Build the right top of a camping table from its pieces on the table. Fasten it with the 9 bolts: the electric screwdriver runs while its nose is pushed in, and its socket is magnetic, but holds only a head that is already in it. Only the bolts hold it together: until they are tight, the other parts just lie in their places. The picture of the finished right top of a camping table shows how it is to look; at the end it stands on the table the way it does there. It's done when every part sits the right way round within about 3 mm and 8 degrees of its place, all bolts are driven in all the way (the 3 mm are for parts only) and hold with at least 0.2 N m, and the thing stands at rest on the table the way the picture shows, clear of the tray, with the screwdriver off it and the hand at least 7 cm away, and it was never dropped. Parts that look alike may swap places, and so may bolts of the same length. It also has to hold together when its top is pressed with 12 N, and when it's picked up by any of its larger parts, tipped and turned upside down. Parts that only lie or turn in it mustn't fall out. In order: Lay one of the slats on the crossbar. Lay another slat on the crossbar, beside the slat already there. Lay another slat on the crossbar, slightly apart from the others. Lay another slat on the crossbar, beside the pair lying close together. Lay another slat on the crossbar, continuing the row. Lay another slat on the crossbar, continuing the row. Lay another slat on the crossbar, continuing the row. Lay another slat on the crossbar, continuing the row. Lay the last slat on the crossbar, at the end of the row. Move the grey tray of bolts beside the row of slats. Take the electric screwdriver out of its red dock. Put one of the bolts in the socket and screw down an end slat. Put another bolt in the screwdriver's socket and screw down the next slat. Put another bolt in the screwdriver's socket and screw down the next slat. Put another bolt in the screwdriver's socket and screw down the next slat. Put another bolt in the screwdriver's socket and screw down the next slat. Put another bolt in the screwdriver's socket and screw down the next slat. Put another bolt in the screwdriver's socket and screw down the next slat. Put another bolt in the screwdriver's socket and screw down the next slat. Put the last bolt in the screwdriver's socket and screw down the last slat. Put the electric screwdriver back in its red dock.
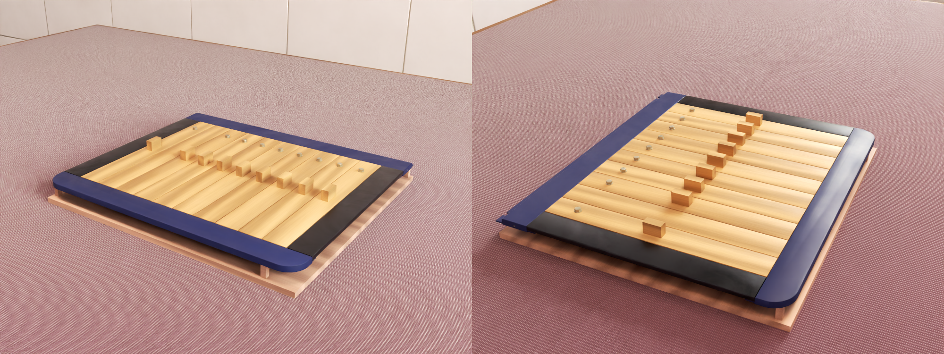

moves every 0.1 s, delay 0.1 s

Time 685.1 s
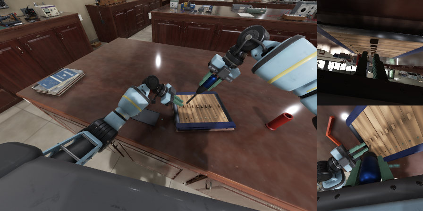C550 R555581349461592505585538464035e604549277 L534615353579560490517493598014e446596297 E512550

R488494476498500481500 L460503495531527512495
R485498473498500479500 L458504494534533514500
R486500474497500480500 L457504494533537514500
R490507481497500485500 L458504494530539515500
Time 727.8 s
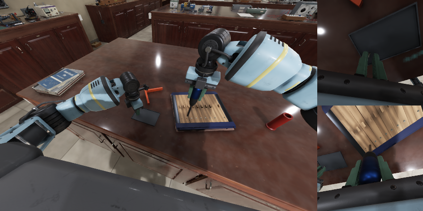C550 R541585335499600500593500463035e596543282 L471625344500600500552500415012e407578303 E512550

hold
hold
hold
hold
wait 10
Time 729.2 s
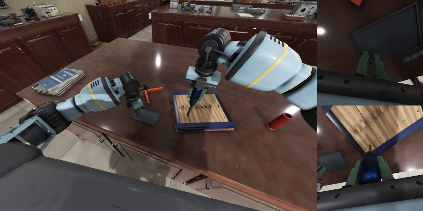C550 R541585335499600500593500463035e596543282 L471625344500600500552500415012e407578303 E512550

hold
hold
hold
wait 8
L499501500
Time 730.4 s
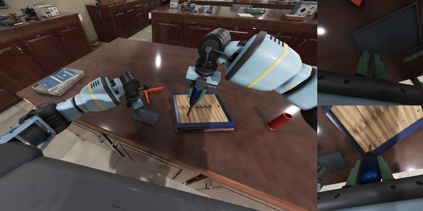C550 R541585335499600500593500463035e596543282 L471625344500600500552500415012e407578303 E512550

R500500500 L499504500501500500500
R499501499 L499508500
R499502498 L498510500500501500500
R499503498 L498510500500501500500
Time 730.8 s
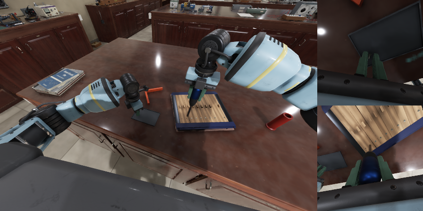C550 R541586335499600500593500463035e596543282 L470628344500600500552500415012e406579302 E512550

R499503499 L500507499
L500504499
R500501500 L500502500
R500501500
